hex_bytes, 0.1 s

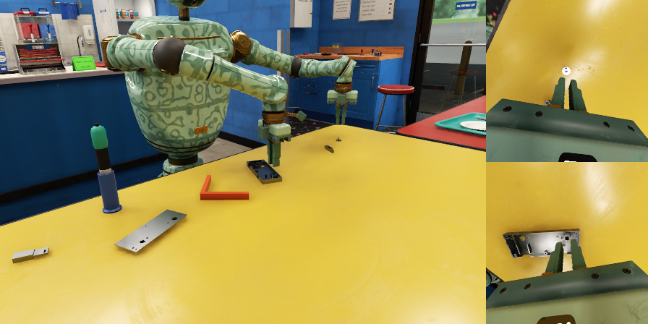R 83 354 954, 0 100 0, 44 -1 -90, 16. L 382 328 1327, 0 100 0, 95 0 -32, 10. Base. Camera 411, -1 35 94, 100 3 0

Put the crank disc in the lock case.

7AA8357CB800800800DBB7FB7F981280D7FB79AE96800800800
